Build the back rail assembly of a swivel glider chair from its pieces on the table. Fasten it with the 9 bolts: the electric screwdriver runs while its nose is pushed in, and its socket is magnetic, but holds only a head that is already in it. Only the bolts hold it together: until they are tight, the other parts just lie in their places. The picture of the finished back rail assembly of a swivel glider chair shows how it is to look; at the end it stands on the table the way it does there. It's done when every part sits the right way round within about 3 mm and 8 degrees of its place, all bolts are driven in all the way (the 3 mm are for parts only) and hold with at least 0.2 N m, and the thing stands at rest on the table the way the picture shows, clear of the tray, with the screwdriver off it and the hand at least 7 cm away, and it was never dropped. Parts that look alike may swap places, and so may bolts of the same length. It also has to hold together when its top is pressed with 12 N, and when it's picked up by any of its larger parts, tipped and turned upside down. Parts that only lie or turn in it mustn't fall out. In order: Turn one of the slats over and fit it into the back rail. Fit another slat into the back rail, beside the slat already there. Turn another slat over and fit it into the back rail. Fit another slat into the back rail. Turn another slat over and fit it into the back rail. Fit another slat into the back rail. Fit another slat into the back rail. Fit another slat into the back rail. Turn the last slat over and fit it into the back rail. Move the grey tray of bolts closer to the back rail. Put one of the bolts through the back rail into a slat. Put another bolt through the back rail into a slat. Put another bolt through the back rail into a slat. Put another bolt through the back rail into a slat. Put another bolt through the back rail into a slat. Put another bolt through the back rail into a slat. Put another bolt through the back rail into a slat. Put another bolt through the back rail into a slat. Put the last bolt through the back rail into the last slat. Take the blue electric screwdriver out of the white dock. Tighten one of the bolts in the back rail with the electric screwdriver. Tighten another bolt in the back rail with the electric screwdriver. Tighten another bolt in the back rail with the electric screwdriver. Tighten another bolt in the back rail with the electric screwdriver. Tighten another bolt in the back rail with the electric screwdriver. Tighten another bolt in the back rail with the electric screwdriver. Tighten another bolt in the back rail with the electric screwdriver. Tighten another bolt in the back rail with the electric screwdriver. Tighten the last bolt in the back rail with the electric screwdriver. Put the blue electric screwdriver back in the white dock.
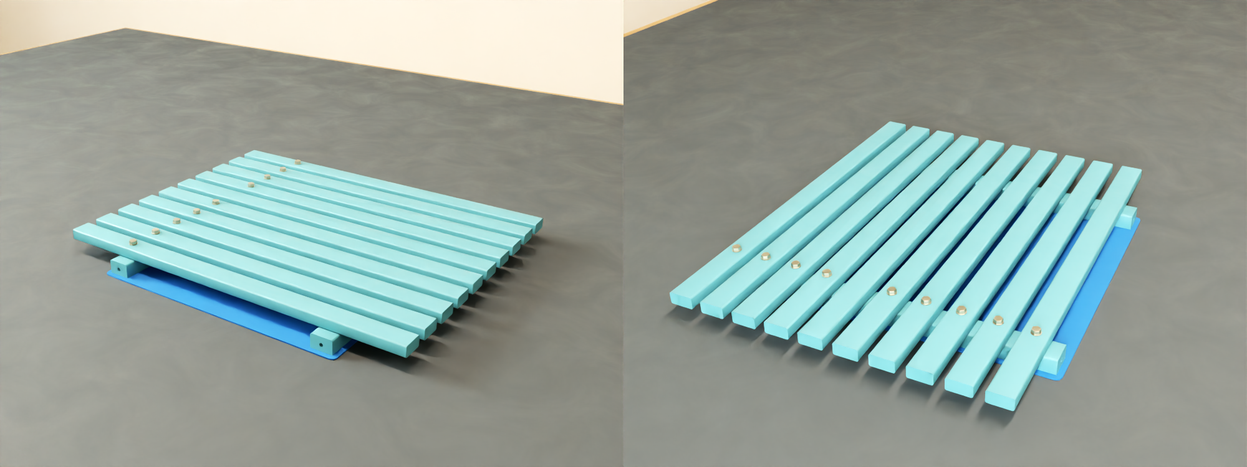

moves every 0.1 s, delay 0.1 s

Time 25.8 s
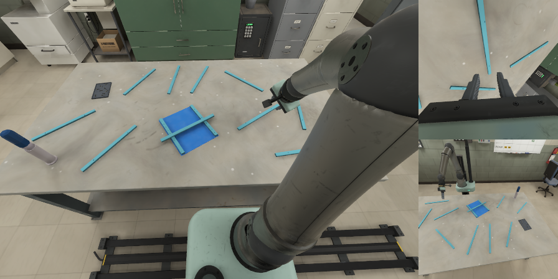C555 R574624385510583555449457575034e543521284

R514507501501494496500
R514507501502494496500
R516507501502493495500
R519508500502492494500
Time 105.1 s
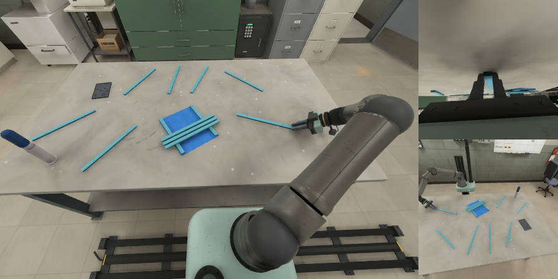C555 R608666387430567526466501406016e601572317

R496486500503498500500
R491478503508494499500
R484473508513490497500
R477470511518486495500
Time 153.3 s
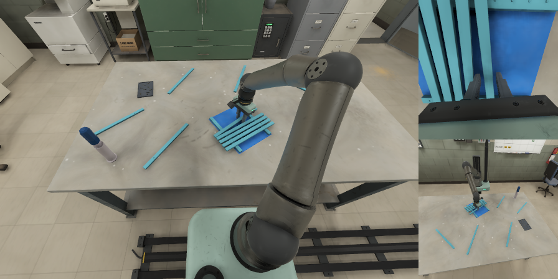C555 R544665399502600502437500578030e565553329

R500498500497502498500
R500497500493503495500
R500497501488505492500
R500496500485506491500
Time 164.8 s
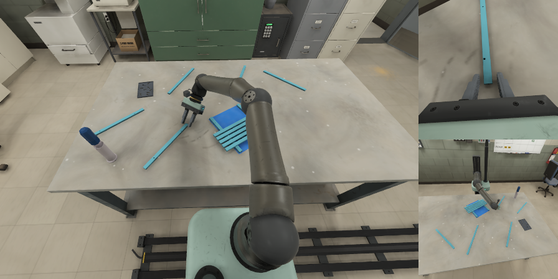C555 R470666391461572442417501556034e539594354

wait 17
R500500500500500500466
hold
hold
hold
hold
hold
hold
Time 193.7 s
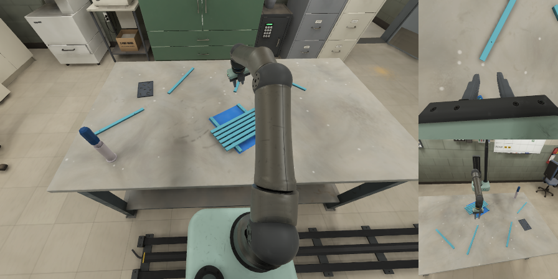C555 R542647452517593533596477517034e541568345

R501506528514525512500
R500507524513522511500
R501504518510517508500
R501502511507510506500
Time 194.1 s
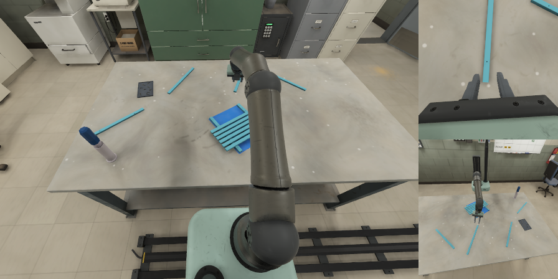C555 R542650464516587546597494476034e537576349

R500501505503504503500
R501500501501501500500
hold
R500500500500500500500
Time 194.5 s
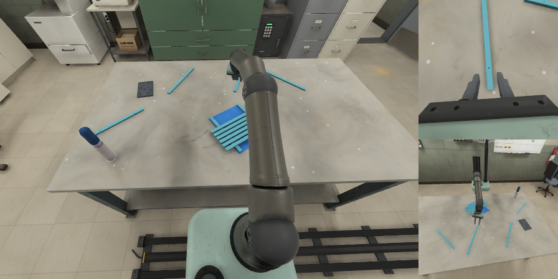C555 R543650467516585550594501467034e537578350

hold
hold
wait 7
R500506499
R500514499
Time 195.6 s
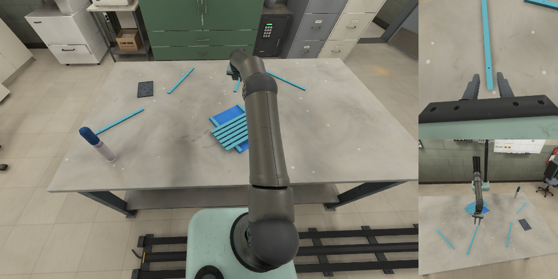C555 R543650467516585549594501467034e537578350

R500524498
R499531498
R499529499499501500500
R500521500
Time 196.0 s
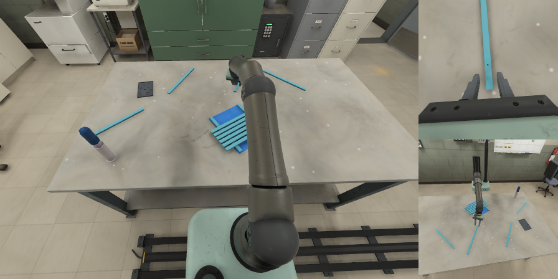C555 R542660466516585549594501467034e536581351

R500512500500500500500
R500506500
R500504500
hold
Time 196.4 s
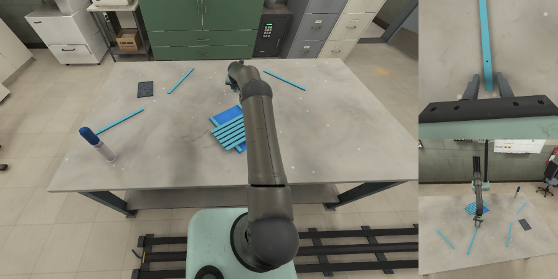C555 R542666466517586549594501466034e536585352

hold
hold
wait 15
R500500500500500500466
hold
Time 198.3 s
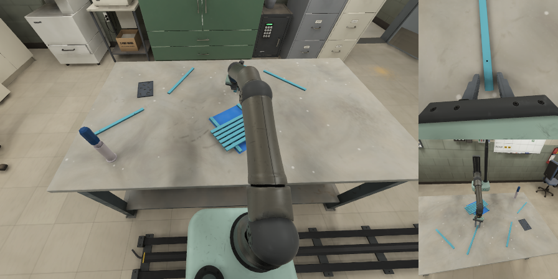C555 R542667466517586549594501466034e536585352

hold
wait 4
R500497500
R500493500
R504486496500498500500
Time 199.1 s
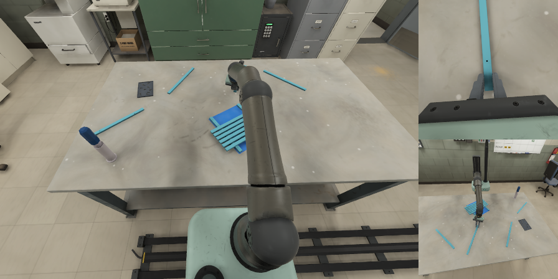C555 R542666466517586549594501466016e536585352

R510480491499494500500
R520476483498489500500
R528478475496484500500
R535482469495481500500e551469478
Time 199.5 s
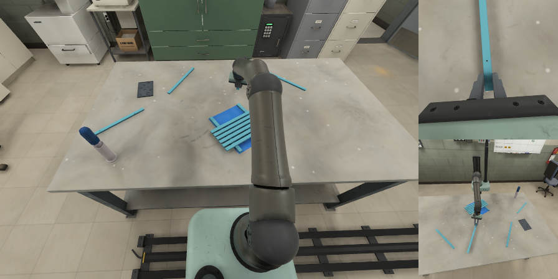C555 R547659462512587548597500475016e542575348

R539488467495479500500
R540491466496478500500
R539492466497477501500
R538495466498477502500
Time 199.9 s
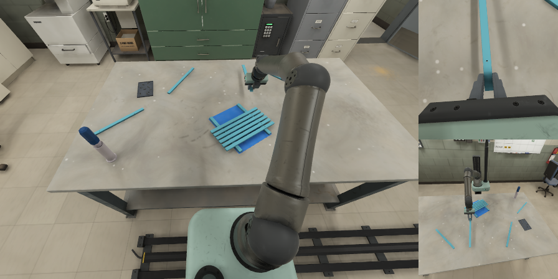C555 R563652447498590544600499506016e564564338

R538498466499477502500
R539502466500477502500
R540504467501478502500
R539508468502478502500
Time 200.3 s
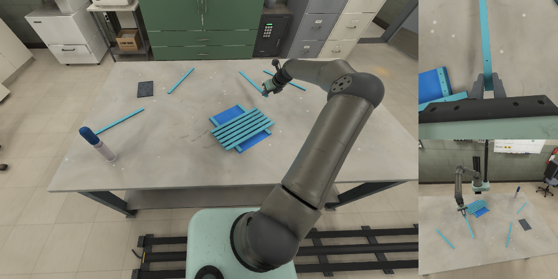C555 R580651432482590539591501540016e586564325

R538511469503478503500
R535517471503480503500
R531523473503483502500
R522524480503488502500
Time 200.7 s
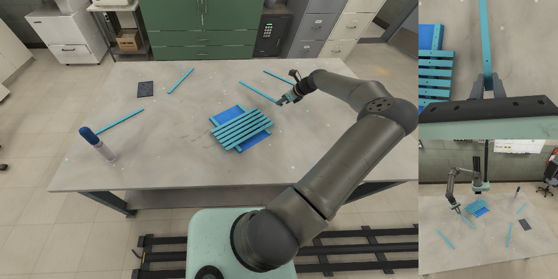C555 R596656418467588534574501568016e604573314

R515521488502493502500
R507515495501496501500
R502510499
R500506500
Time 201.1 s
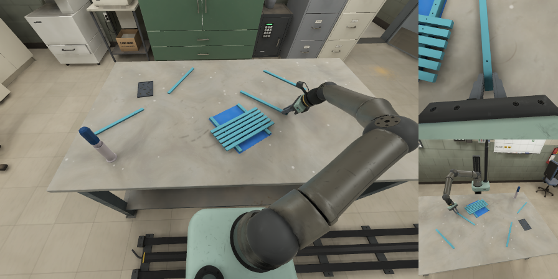C555 R603665412460586532564501577016e611582310

hold
R500501500
hold
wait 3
R500500500500500499518
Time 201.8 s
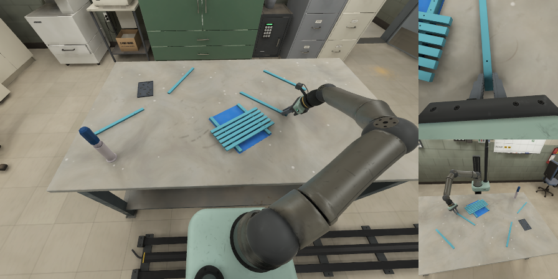C555 R603666412460586532564501577016e611583310

hold
hold
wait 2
R499499501499500499500
R497497503497500497500
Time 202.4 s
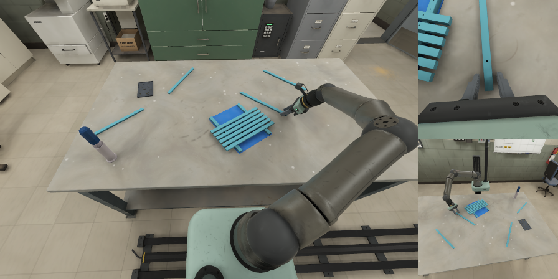C555 R603666412461586532564500577034e611582311

R490497508493500492500
R483498513489500487500
R476499519486500483500
R474500523484500481500e449498547
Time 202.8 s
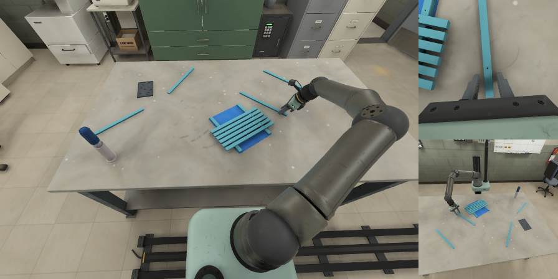C555 R599665415471593523564501577034e603578319

R472501523486500482500
R473503521489500485500
R479505516492500490500
R486506511495500494500
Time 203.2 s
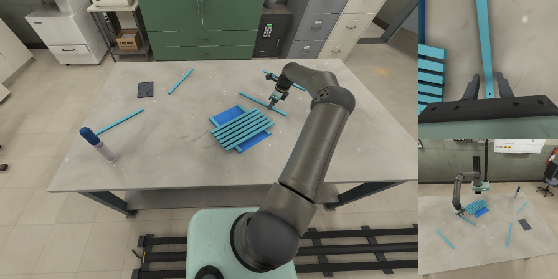C555 R588666425495600503564501577034e582580337

R494505505
R497503502
R500502501
hold
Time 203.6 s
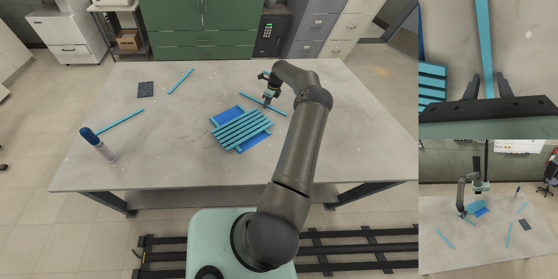C555 R584668428500600499564501577034e576584342

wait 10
R500500500500500500466
hold
hold
hold
hold
hold
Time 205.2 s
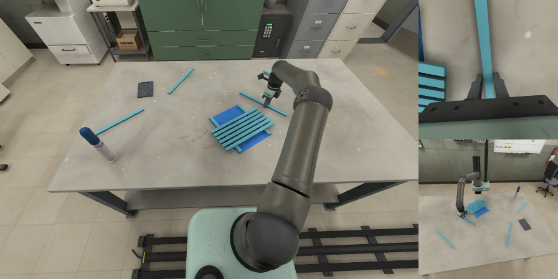C555 R584668428500600499564501577017e576585342

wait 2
R500499500
R499495500
R498490499
R495483498500497500500
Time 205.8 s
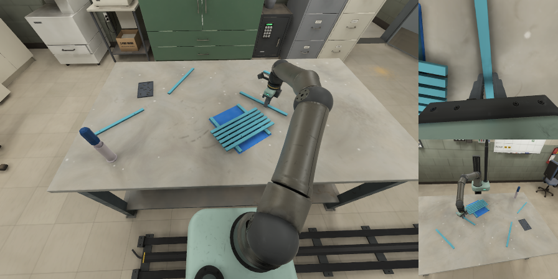C555 R584667428500600499564501577016e576584342

R490479495500491500500
R482480492500484500500
R474485489499478500500
R468490488499475501500
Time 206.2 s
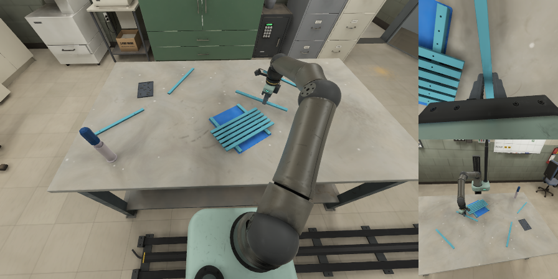C555 R578659425501600499549500587016e576577340

R465493486500473501500e500483491
R466495485500472500500
R467496485500472500500
R466497486500473501500
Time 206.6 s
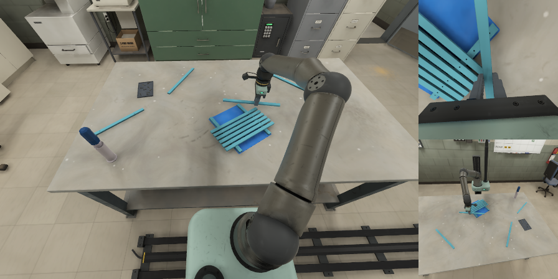C555 R563656419501600499509501600016e575569336

R466499485500473501500
R465501485500472500500
R466503486500473500500
R467505487500474501500e498500500
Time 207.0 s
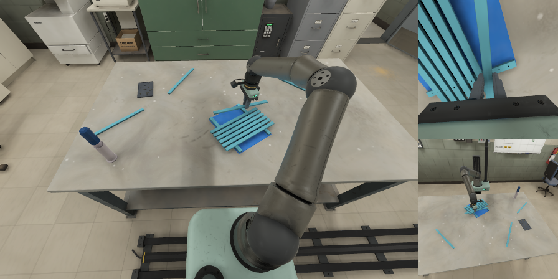C555 R549656413502600500467500594016e573564334

R471507489500476501500
R479505492500483500500
R486503495500489500500
R494501497
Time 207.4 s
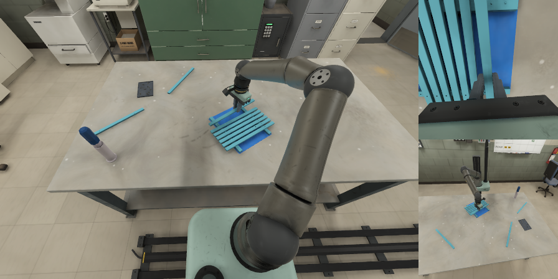C555 R538658409501600501440500580016e571563334

R498501499
R500500500500500500500
hold
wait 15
R499505500501499499500
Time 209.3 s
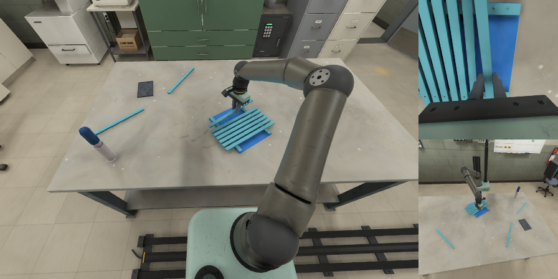C555 R537658409501600501438500578016e571563334

R499512501502499498500
R499513501501500498500
R500510501
R500506500
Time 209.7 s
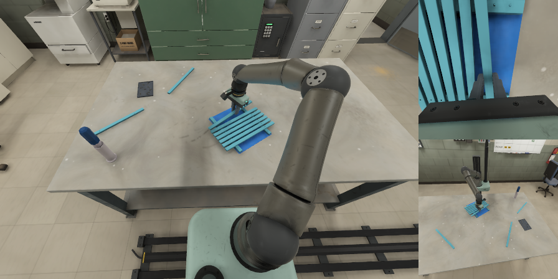C555 R536662409503600502437501578016e570564335

R500504499
R499503499
R499503499
R499503500
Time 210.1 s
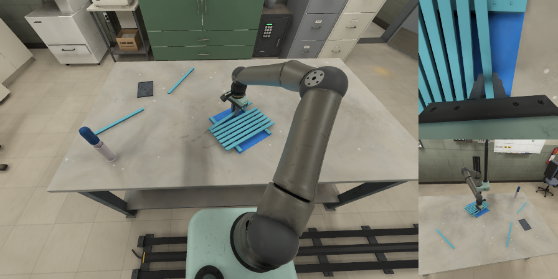C555 R536664409503600502437500578016e570565336

R499503500
R500504500
R500504500
hold
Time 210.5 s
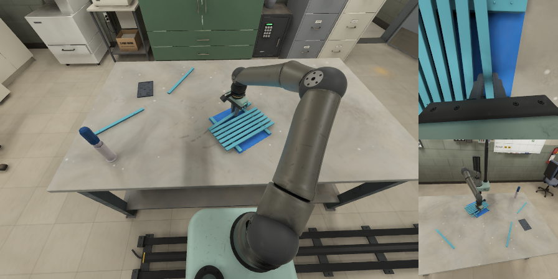C555 R536665409503600502437500578016e570565336

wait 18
R500501500
R500500500501500499515
R500500500501500499514
hold
R500500500500500500500
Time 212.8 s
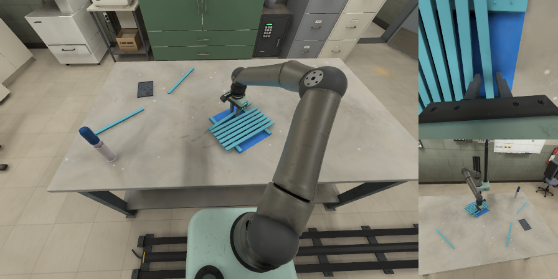C555 R536665409504600502437500578030e570565336

R500499500498501499500
R500499500494502497500
R500498500490504494500
R500497500487506491500
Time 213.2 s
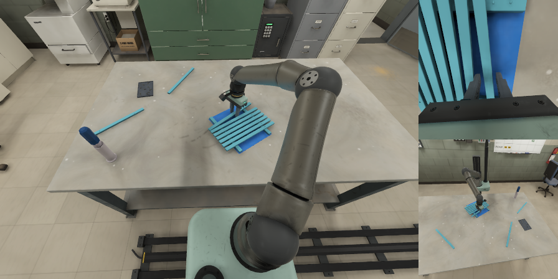C555 R536664409507600496439507579030e568566337

R500496499486506491500
R501497497488505493500
R502498496493504496500
R503499495497502498500
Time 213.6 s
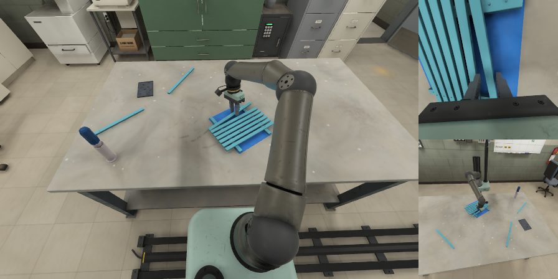C555 R537663408516596477448528580030e559573344

R504499494
R504500494
R503500495
R502501496
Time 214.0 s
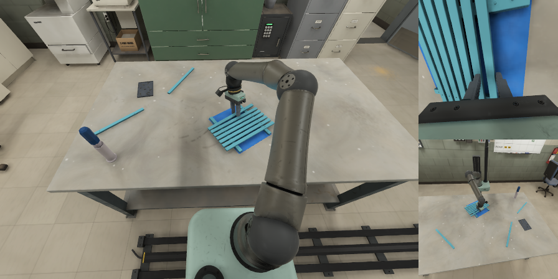C555 R538662406517595475449530581030e559572344

R502501498
hold
R500501501
hold
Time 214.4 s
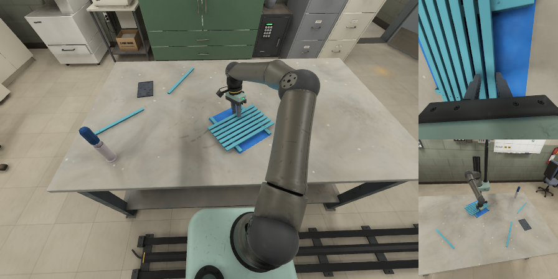C555 R539662405517595475449530580030e560571343

R499500502
hold
hold
hold
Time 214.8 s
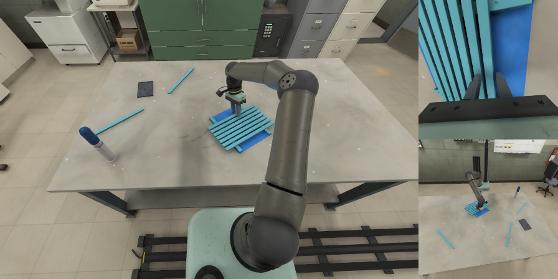C555 R538663406517595475449530580030e560572343

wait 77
R500495500
R499489501501501500504e503496498
R499482507504505502500
R499478515507510504500
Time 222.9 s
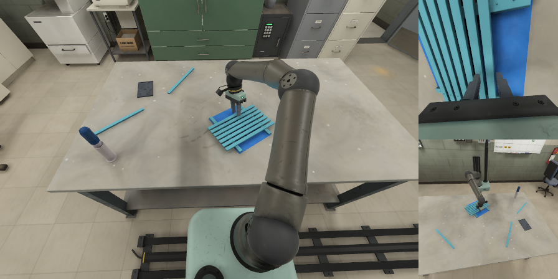C555 R538660406517596476449529581034e560571343

R496478525511516506500
R494482534514522509500
R493487538515525512500
R492490540514526513500
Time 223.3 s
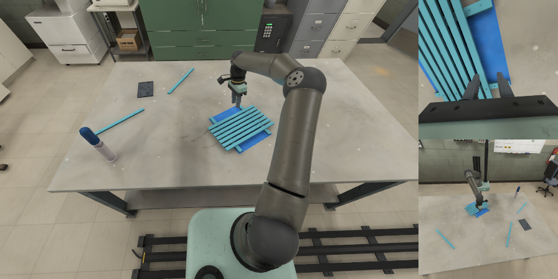C555 R536652416504599489468512594034e562568341

R492491542513526515500
R492493543512526516500
R493494543510526518500
R492498543509525519500
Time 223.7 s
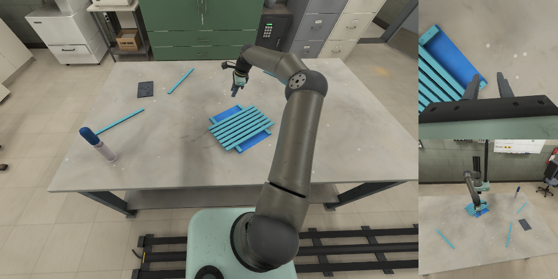C555 R533648434482598511507490599034e564572342

R494501543508525521500
R493502543507524522500
R493505542506522523500
R492507539505520523500
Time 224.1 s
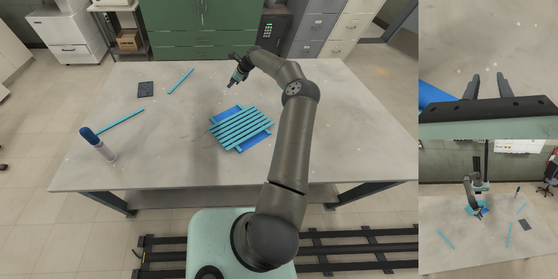C555 R530647453462587532547488588034e566582346

R495507531503516518500
R497506521502510513500
R498503511501505507500
hold
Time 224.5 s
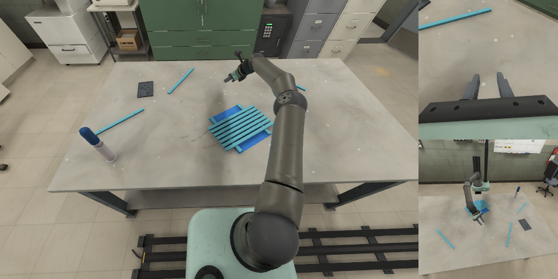C555 R527650466449572547568500574034e565595350

R499500500
hold
hold
B500499500
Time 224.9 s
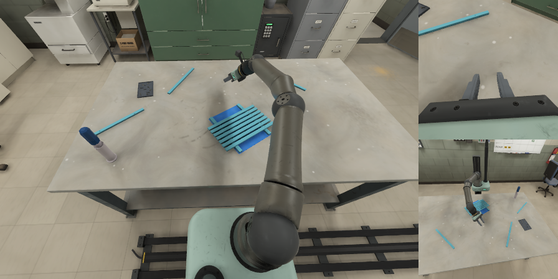C555 R527650467449571548569501573034e565596350

B500494500
B500487500
B501478500
B501469500
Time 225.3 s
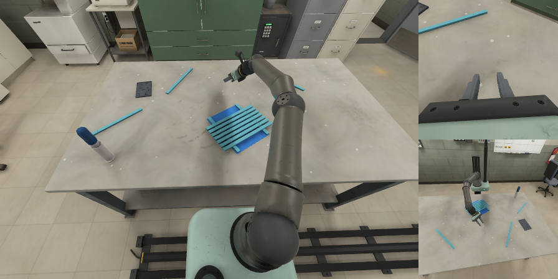C555 R527650467449571548569501573034e564596350

B500461500
B500455500
B501449500
B501443501
